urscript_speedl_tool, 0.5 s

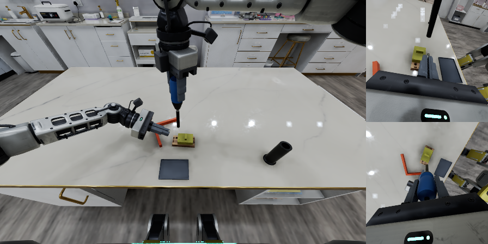R -18 207 300, 0 100 0, 53 0 -85, 37. L -67 393 299, 92 38 -13, -14 0 -99, 2. Base. Head 0 48. Camera 1243, 0 74 67, 100 0 0

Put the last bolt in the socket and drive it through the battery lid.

speedl(in_tool([0.000, 0.000, 0.000, 0.00, 0.00, 0.00]), a=5) # right
rq_move(192) # right
speedl(in_tool([0.031, -0.016, 0.065, -0.02, 0.37, 0.01]), a=5) # left
rq_move(254) # left
set_base([0.000, 0.000, 0.000])
set_head([0.00, 0.00])
